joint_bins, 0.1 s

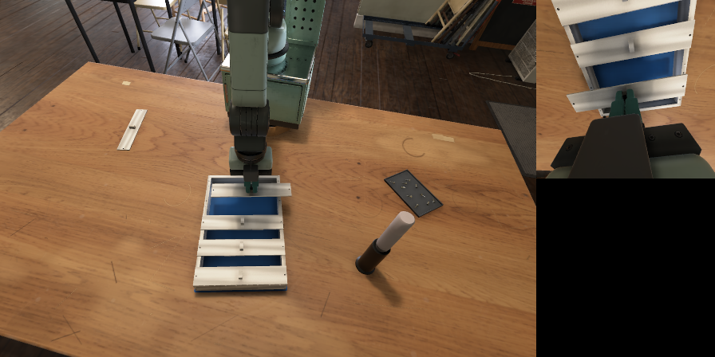R joints -10 43 1 123 -2 14 -3, 382 41 93, 0 0 -100, 26 -97 0, 7. Camera 777 154 651, -61 -11 -79, -22 97 4

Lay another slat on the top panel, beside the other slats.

130 131 128 126 127 126 126 0
